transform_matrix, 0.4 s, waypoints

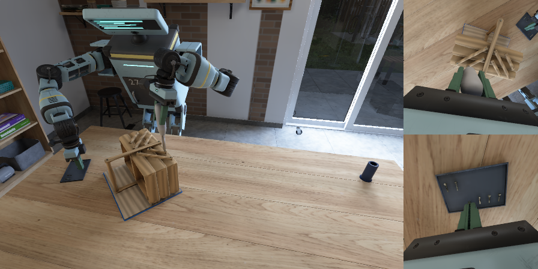R 575 -153 793, 0 0 -100, -90 -44 0, 2. L 565 267 1086, 19 -16 -97, -65 -76 0, 33. Base. Camera 1211 565 1468, -82 -18 -54, -21 98 0
right matrix: 0.436 -0.900 -0.001 0.575 -0.900 -0.436 0.000 -0.153 0.000 0.001 -1.000 0.793; gripper: 0.002
left matrix: 0.736 -0.650 0.189 0.565 -0.629 -0.760 -0.162 0.267 0.249 0.000 -0.968 1.086; gripper: 0.033
base: 0.000 0.000 0.000

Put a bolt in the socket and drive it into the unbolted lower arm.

right matrix: 0.435 -0.901 0.001 0.575 -0.901 -0.435 0.001 -0.153 0.000 -0.001 -1.000 0.793; gripper: 0.004
left matrix: 0.735 -0.650 0.191 0.565 -0.630 -0.760 -0.162 0.267 0.250 -0.001 -0.968 1.118; gripper: 0.000
